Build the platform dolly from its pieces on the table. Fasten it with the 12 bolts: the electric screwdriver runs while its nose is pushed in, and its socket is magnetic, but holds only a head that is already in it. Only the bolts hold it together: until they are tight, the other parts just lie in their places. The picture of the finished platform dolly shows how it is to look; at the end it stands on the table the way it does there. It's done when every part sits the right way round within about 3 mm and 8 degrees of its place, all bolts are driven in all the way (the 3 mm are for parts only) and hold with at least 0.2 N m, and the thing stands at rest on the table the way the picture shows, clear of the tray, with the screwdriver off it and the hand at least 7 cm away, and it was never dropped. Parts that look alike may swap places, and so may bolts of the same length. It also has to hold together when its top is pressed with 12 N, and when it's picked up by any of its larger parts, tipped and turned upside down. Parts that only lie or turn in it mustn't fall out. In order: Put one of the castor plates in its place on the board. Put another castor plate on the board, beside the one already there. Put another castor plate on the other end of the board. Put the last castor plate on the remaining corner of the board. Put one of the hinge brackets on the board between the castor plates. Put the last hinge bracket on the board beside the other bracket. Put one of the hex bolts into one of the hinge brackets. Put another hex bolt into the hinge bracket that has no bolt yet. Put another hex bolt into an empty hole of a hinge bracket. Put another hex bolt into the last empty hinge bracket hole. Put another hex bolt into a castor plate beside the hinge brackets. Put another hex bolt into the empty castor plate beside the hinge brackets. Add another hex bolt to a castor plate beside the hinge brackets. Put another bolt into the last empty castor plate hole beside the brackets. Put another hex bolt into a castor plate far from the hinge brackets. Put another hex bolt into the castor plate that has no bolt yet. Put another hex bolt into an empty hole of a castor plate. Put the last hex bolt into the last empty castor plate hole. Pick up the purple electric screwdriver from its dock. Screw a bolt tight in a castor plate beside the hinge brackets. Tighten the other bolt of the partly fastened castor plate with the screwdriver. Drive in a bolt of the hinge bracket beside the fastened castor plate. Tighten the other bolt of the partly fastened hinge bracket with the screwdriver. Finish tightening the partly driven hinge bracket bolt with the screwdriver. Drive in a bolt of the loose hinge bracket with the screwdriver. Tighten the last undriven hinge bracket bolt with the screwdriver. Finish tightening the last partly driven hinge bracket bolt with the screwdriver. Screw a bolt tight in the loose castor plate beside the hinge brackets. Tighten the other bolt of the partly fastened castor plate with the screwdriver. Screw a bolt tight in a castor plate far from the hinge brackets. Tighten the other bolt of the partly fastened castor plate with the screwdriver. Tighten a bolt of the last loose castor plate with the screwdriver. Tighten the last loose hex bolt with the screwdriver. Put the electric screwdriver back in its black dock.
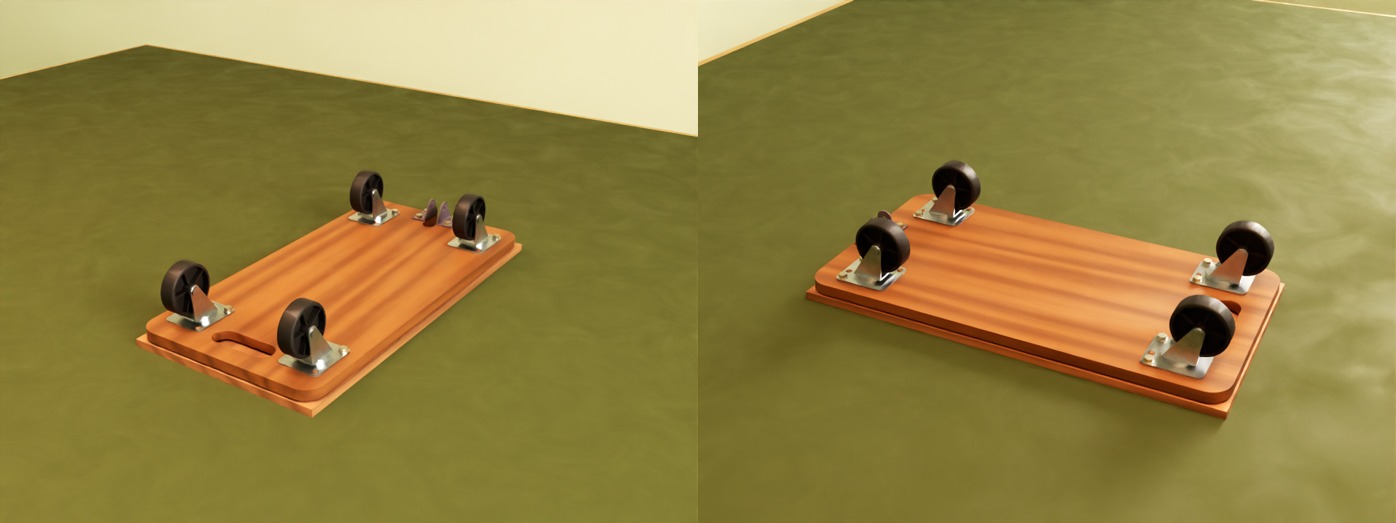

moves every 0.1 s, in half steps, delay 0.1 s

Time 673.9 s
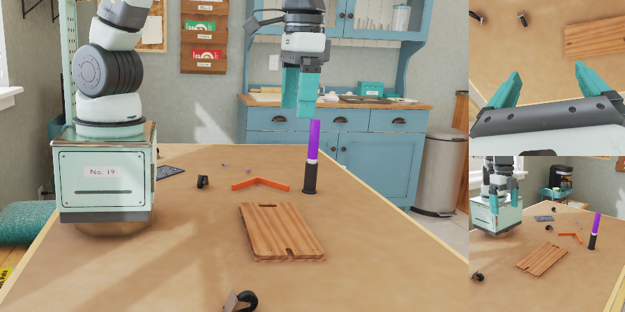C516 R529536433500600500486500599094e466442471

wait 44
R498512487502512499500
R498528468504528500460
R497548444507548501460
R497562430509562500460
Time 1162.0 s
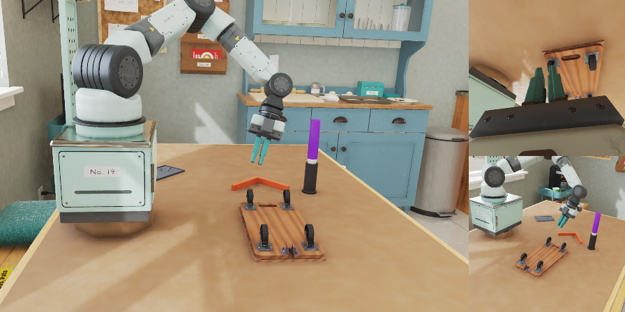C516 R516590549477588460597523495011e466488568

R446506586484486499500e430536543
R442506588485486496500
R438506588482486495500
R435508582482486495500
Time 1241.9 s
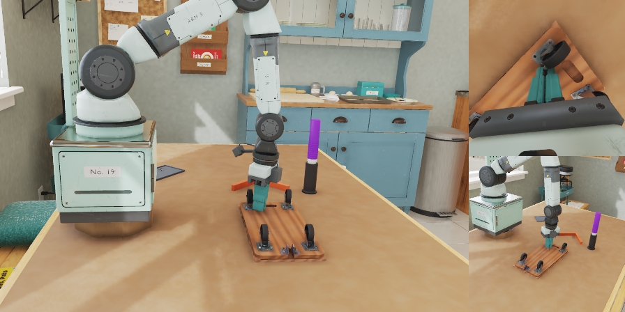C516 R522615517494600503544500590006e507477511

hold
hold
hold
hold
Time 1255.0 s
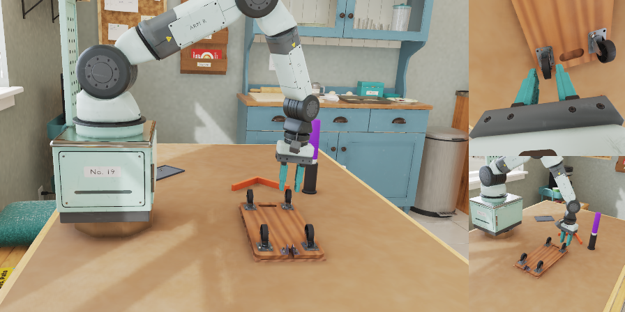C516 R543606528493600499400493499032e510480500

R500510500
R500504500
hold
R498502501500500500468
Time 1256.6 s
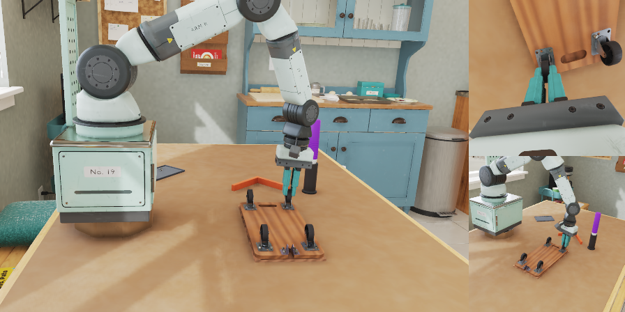C516 R543608528494600499400493499011e511481500

hold
hold
hold
hold
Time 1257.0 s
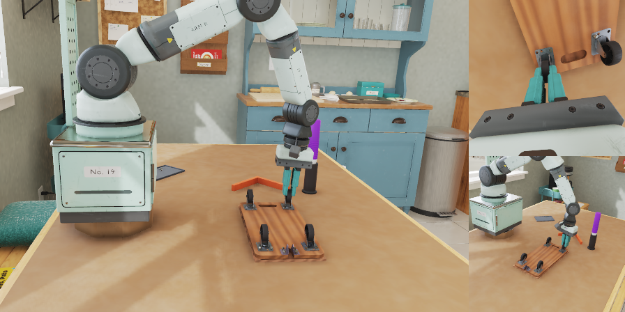C516 R543608528494600499400493499011e511481500

hold
hold
hold
hold
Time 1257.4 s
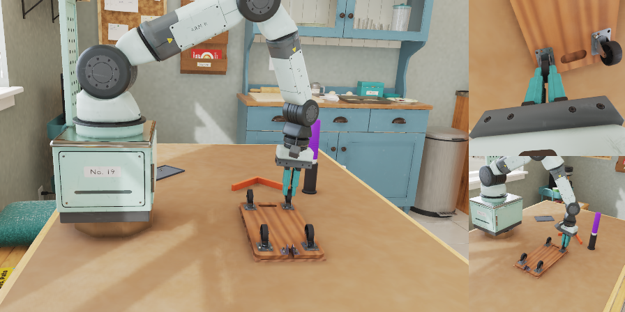C516 R543608528494600499400493499011e511481500

hold
hold
hold
hold
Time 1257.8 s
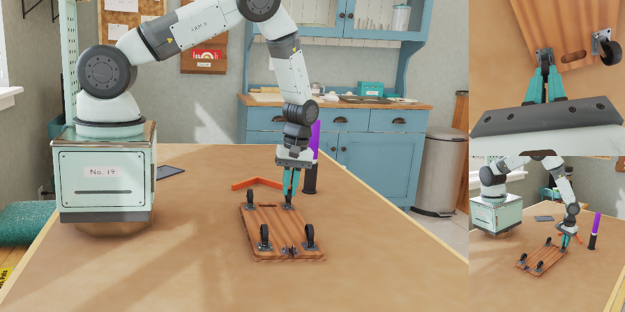C516 R543608528494600499400493499011e511481500

hold
hold
hold
hold
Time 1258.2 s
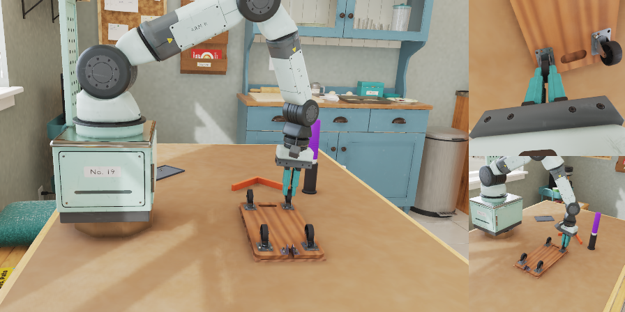C516 R543608528494600499400493499011e511481500

hold
hold
hold
hold
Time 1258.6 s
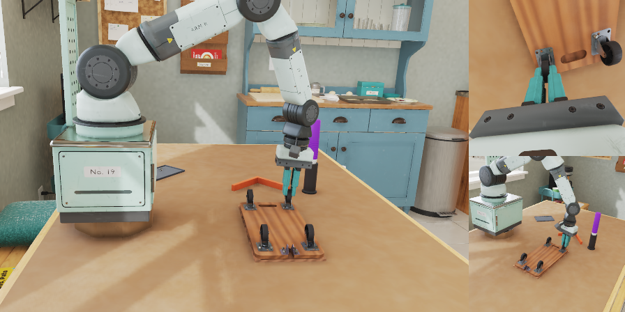C516 R543608528494600499400493499011e511481500

hold
hold
hold
hold
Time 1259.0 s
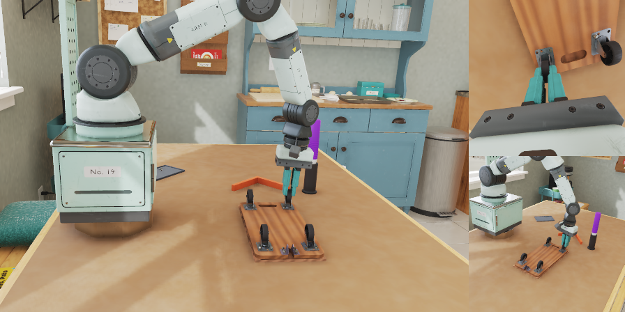C516 R543608528494600499400493499011e511481500

hold
hold
hold
hold
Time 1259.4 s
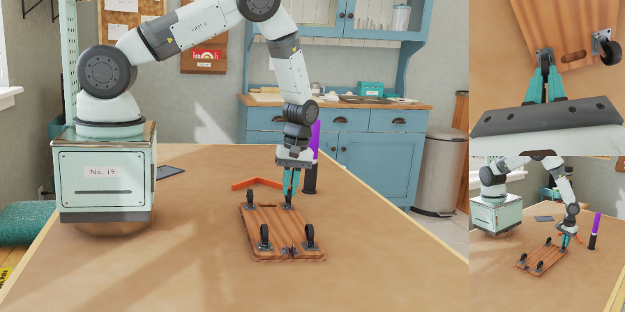C516 R543608528494600499400493499011e511481500

hold
hold
hold
hold
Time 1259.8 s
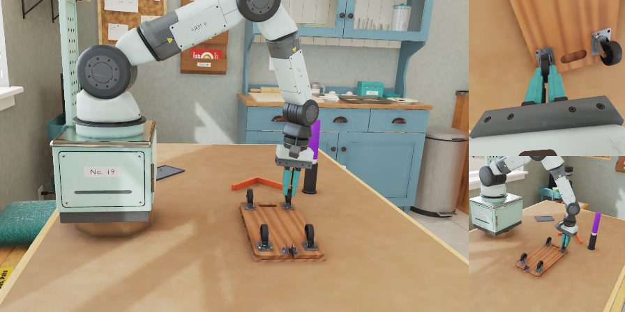C516 R543608528494600499400493499011e511481500

hold
hold
hold
hold
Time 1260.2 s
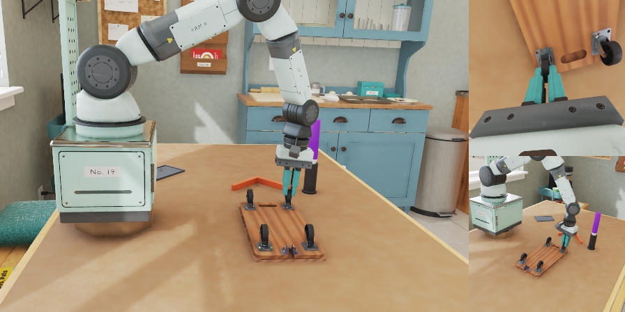C516 R543608528494600499400493499011e511481500

hold
hold
hold
hold
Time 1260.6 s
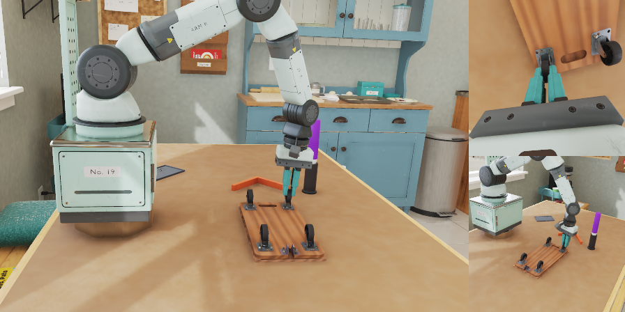C516 R543608528494600499400493499011e511481500

hold
hold
R500500500500498500500
R500500500500496500500
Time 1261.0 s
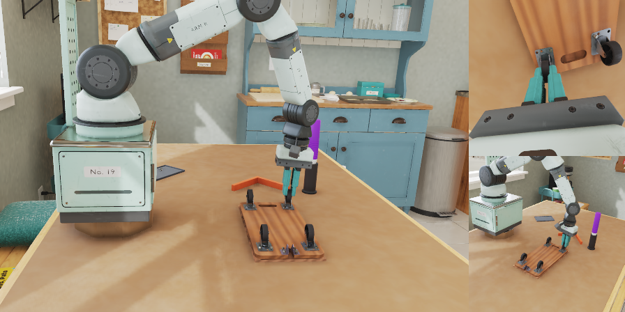C516 R543608528494600499400494498011e511481500

R498500501500494500500
R496500502500492500500
R496500502500490500500
R498500501499490498500
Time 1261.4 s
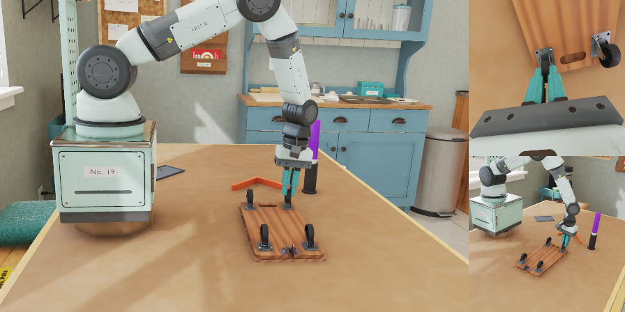C516 R542608528493600499400493493011e511481500

R498500501
R498500501501498497500
R498500501500500496500
R496502502500500496500
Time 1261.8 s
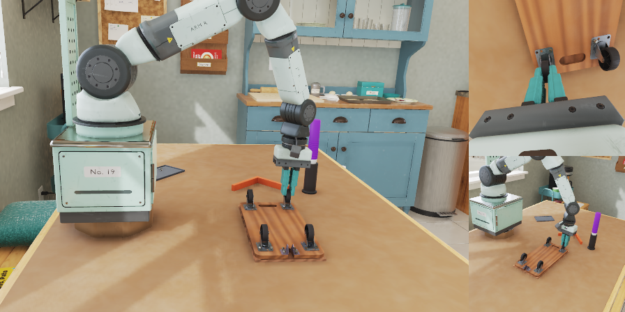C516 R542608528496600498401496490011e510480501

R498502501500500496500
R498502501500500496500
hold
R500500500499500498500
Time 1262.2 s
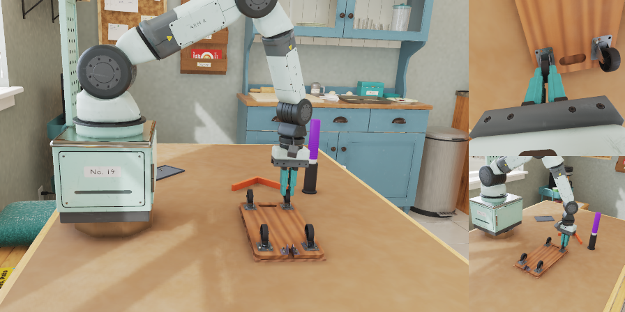C516 R541608528499600497401499490011e509479503

R500500500501500497500
hold
hold
hold
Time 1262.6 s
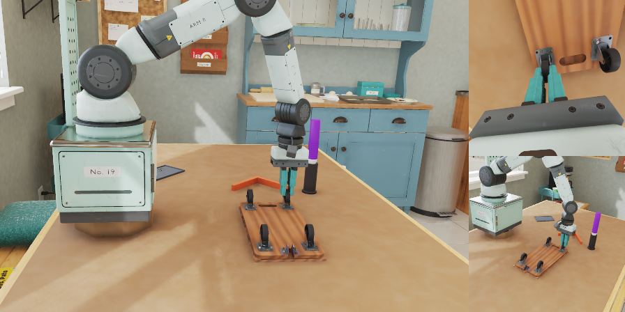C516 R541608528500600498401500490011e509479504

hold
hold
hold
R500500500500500500500
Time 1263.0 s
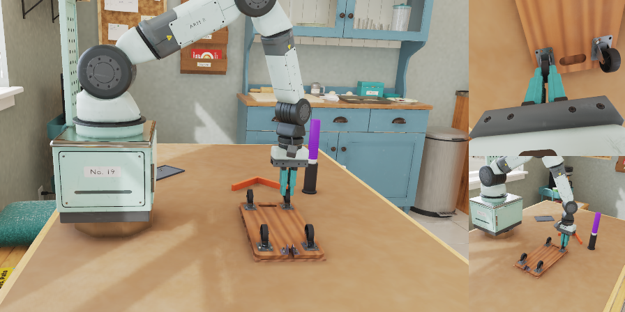C516 R541608528500600497401500490011e509479504

hold
hold
R500502500
hold
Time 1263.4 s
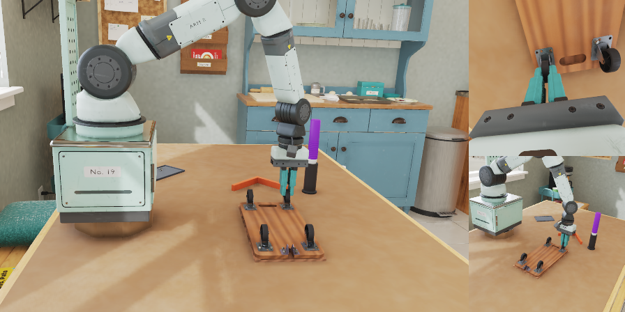C516 R541608528500600497401500490011e509479504

R501502502
R500504500
hold
R500502500
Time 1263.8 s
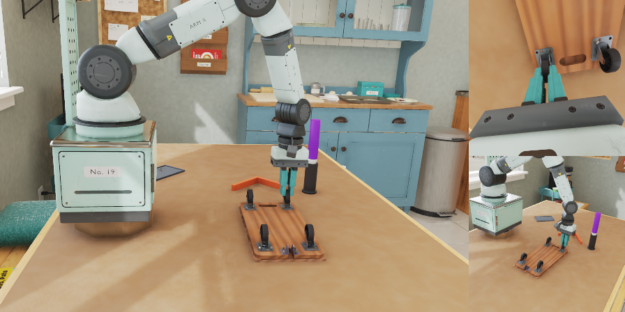C516 R541608528500600497401500490011e509479504

hold
hold
hold
hold
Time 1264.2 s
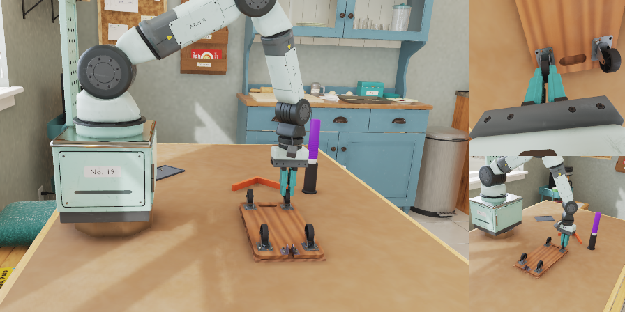C516 R541608528500600497401500490011e509479504

hold
hold
hold
hold
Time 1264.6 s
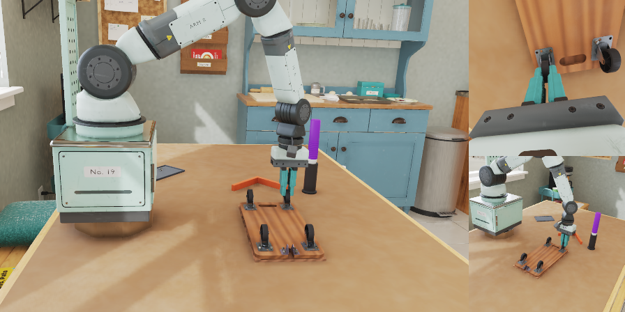C516 R541608528500600497401500490011e509479504

hold
hold
hold
hold
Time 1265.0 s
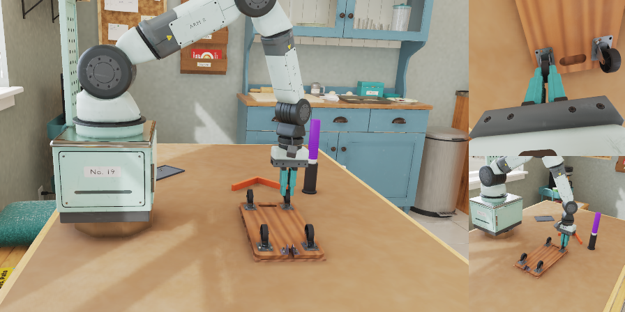C516 R541608528500600497401500490011e509479504

hold
hold
hold
hold
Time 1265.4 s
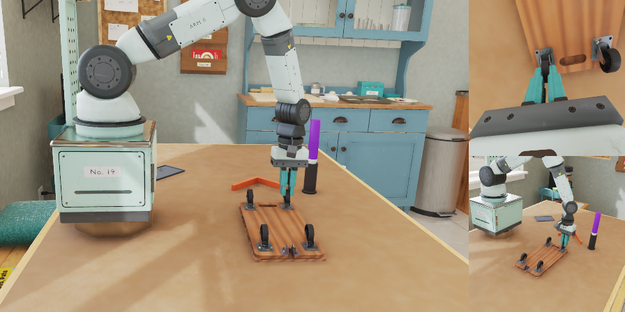C516 R541608528500600497401500490011e509479504

hold
hold
hold
hold
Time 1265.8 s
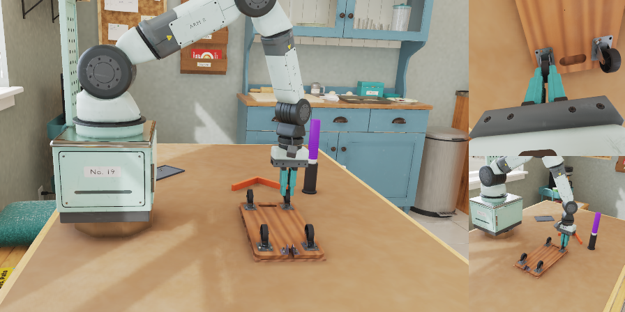C516 R541608528500600497401500490011e509479504

hold
hold
hold
hold
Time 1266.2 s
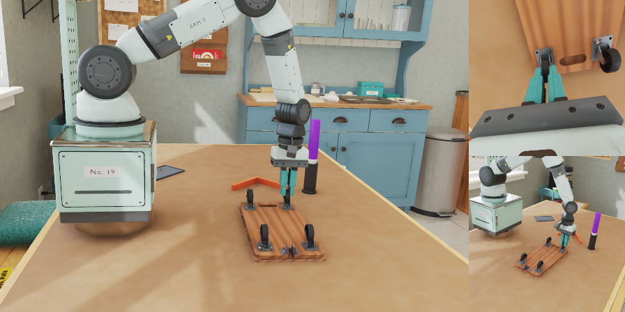C516 R541608528500600497401500490011e509479504

hold
hold
hold
hold
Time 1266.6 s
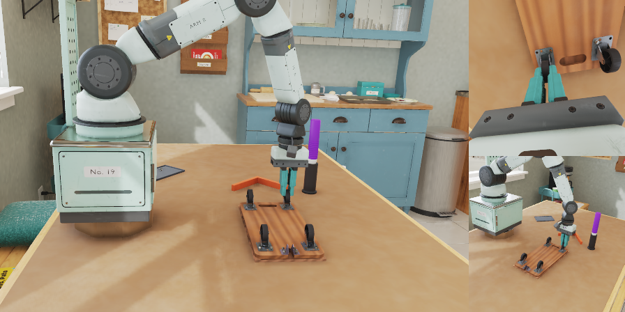C516 R541608528500600497401500490011e509479504

hold
hold
hold
hold
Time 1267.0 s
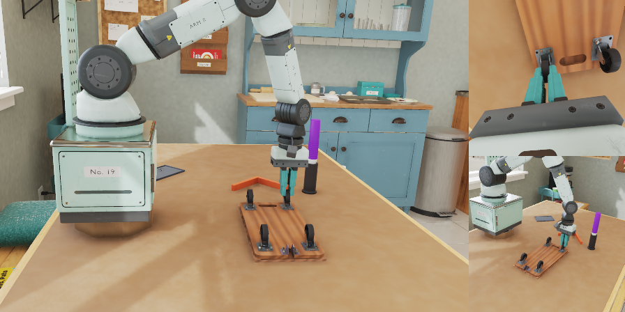C516 R541608528500600497401500490011e509479504

hold
hold
hold
hold
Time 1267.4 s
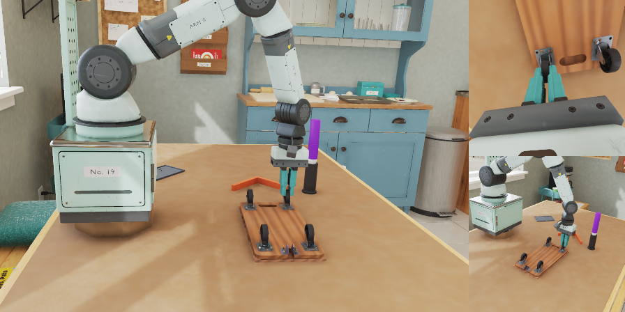C516 R541608528500600497401500490011e509479504

hold
hold
hold
hold
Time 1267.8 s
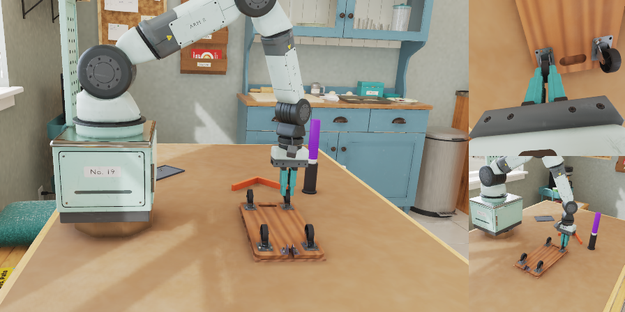C516 R541608528500600497401500490011e509479504

hold
hold
hold
hold
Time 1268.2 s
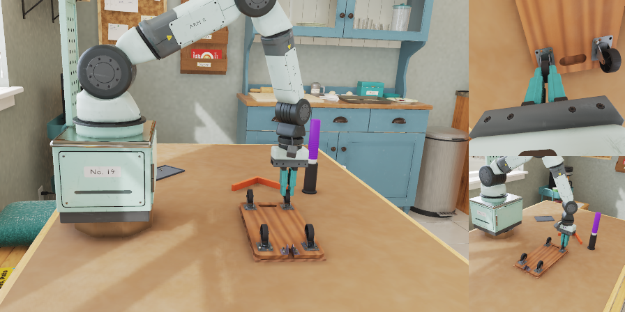C516 R541608528500600497401500490011e509479504

hold
hold
hold
R500502500500500500516
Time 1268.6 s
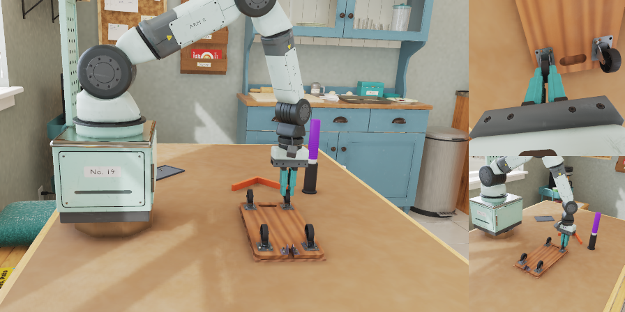C516 R541608528500600497401500490011e509479504

hold
hold
hold
hold
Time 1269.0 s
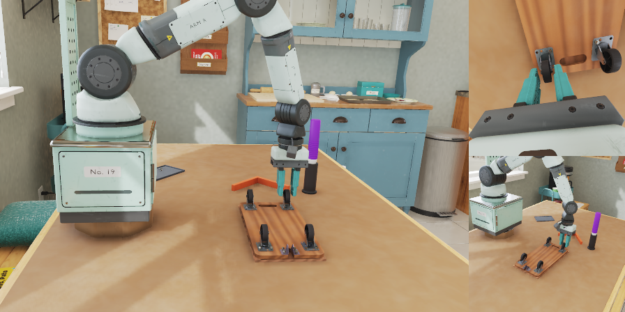C516 R541608528500600497401500490027e509479504

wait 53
R500498500
R501488502
R498472505501496502500
R492458520501488506500
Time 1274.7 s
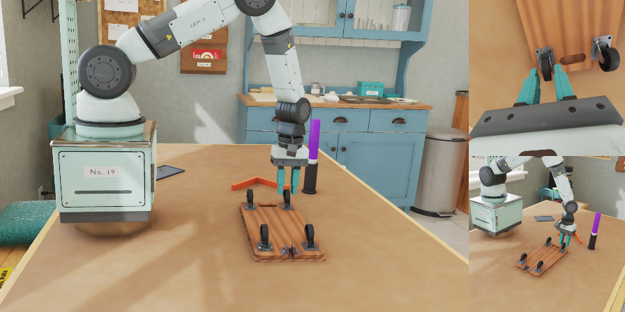C516 R541604529499600498401499488027e508477503

R483450539503476510483
R472456567504462513500
R458466584504450518500
R445478593506444522500
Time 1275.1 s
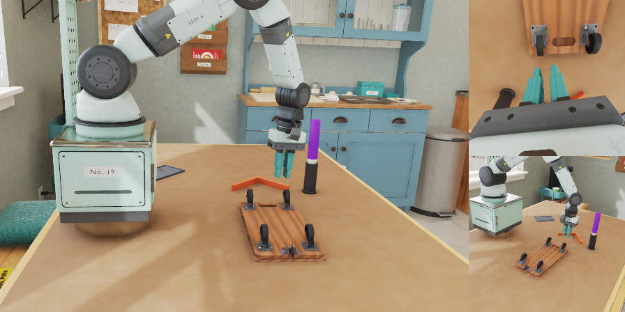C516 R535596541490600499407490463010e507475503

R440486593506444522500
R436490593506444522500
R431492591507444523500
R429494587507446523500
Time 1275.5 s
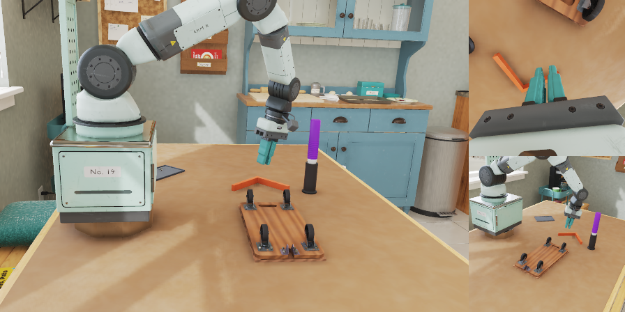C516 R520594563474596495436479426010e509481510

R427496584506446522500
R424498581507444523500
R424500572505446524500
R418500566505448524500
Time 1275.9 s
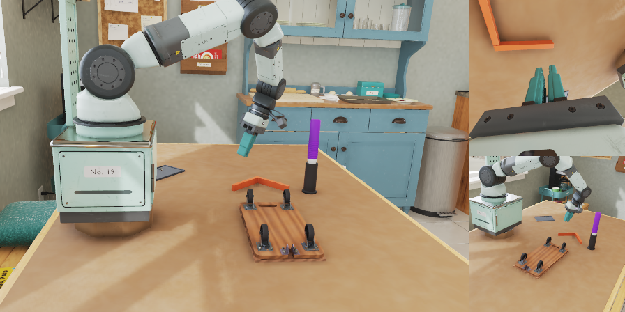C516 R504593579461591485475474407010e510491522

R415502563506448526500
R409506564506448526500
R409508559506450526500
R404508555506448526500
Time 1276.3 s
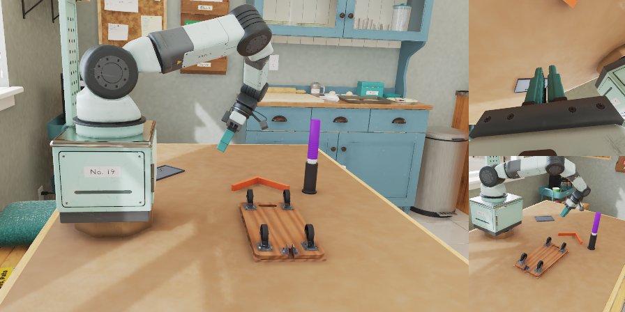C516 R487594591453584474512477403010e507502536

R404510546504450527500
R403516538504452527500
R398520532503452530500
R401522525503454530500
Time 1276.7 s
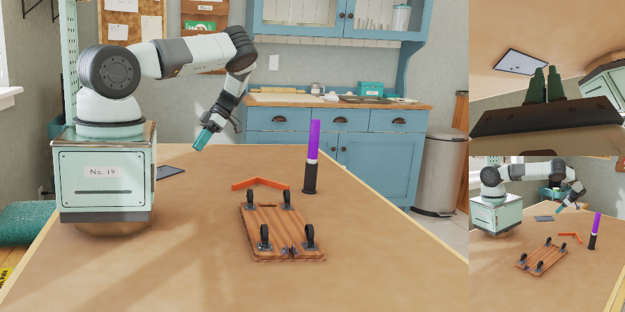C516 R464597600449574456554487417010e499515552

R405522524502454528500
R408526520500456529500
R415532517500462527500
R434536510501470520500
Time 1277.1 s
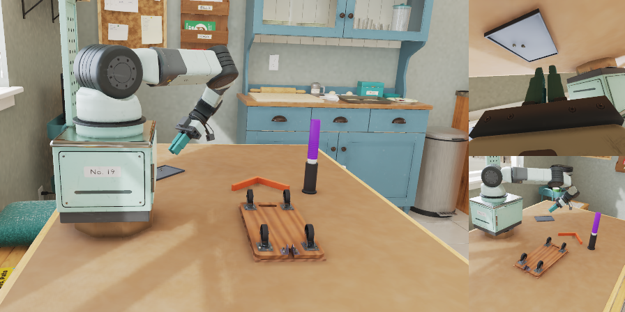C516 R445604604451564440578501437010e485528565

R456532506500480513500
R479520501499490507500
hold
hold
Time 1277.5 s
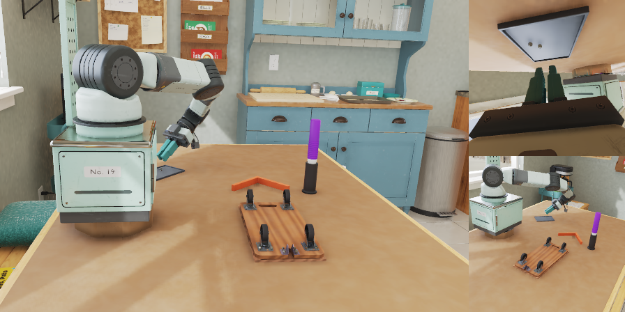C516 R441607604452561437582504443010e479535569

hold
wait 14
R499504503
R495514504
R494524505
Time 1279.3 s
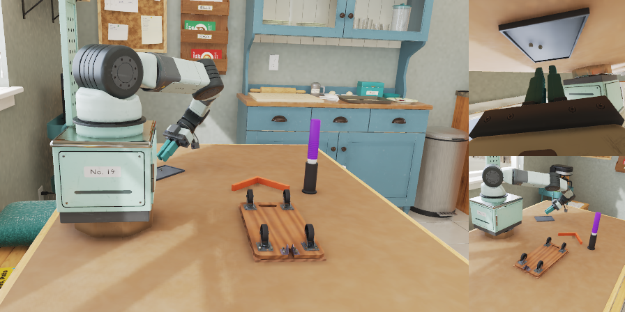C516 R440608605452561437582504443010e478536569

R495530503
R496530502
R498526501
R501516502
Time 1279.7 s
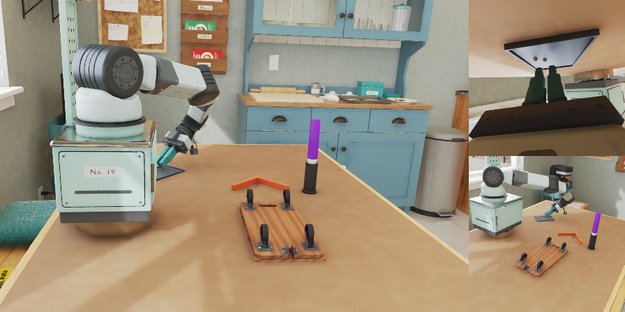C516 R440614605452561437582504443010e475540570

R500510500
R500506500
R500504500
hold
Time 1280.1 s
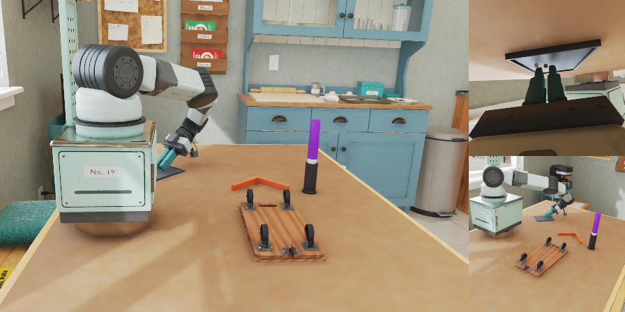C516 R440616605452561437582504442010e475541570

R500502500
R500502500502500499490
hold
hold
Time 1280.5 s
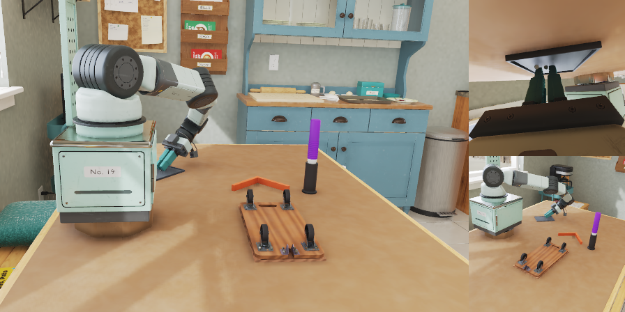C516 R440616605453562437582504443007e475541570

hold
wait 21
R500494500
R502478499500502500500
R508460498498506496500
